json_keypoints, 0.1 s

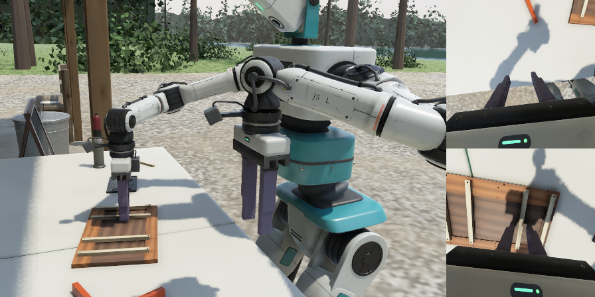R 513 -123 785, 0 0 -100, -22 -98 0, 30. L 340 330 938, 0 0 -100, 0 -100 0, 56. Base. Camera 656 948 1257, -36 -90 -26, -93 37 2
{"right": {"points": [512.7, -122.5, 904.7, 518.4, -98.4, 784.7, 507.5, -147.0, 784.8]}, "left": {"points": [340.1, 329.7, 1058.2, 340.1, 292.3, 938.1, 340.1, 368.1, 938.4]}, "base": [0.0, 0.0, 0.000]}

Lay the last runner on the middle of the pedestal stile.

{"right": {"points": [512.7, -122.7, 911.7, 518.4, -98.5, 791.8, 507.5, -147.0, 791.7]}}
